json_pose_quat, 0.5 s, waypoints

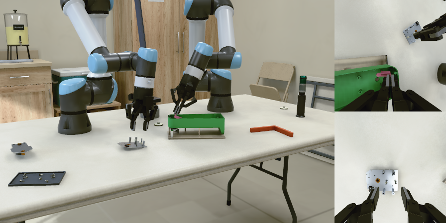R 415 -269 84, 1 -16 -99, -5 99 -16, 48. L 378 -69 118, -5 -45 -89, -51 -76 41, 1. Camera 1699 -909 452, -84 50 -21, 51 86 0
{"right": {"position": [0.415, -0.269, 0.084], "rotation": [0.003, -0.026, 0.997, -0.079], "gripper": 0.048}, "left": {"position": [0.378, -0.069, 0.118], "rotation": [0.230, 0.937, -0.261, 0.038], "gripper": 0.001}}

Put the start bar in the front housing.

{"left": {"position": [0.378, -0.074, 0.092], "rotation": [0.254, 0.930, -0.259, 0.060], "gripper": 0.000}}
